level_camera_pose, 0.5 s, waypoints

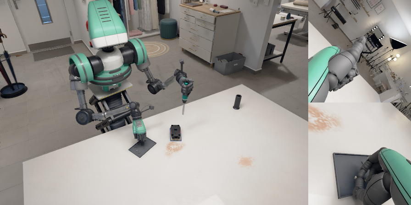R -102 959 961, 3 100 -4, 24 -5 -97, 0, tips 18 39 106, 19 52 108, 7 44 67, -10 41 61, -21 40 55. L 121 630 1007, -55 -4 -83, -83 0 55, 0, tips 65 -95 80, 22 -39 70, 5 -37 70, -11 -34 68, -28 -40 73. Base. Camera 1738, -2 58 82, 100 4 0
R475740490503600496524495403000t500500500i500500500m500500500r500500500l500500500 L530658502445496417417500555000t500500500i500500500m500500500r500500500l500500500 B500500500

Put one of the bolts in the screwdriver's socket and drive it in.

R471734485525597494522488403000t500501500i501499499l501500499 L530659495445473421422482560000t499499500i500499496m500498496r500498497l500500499
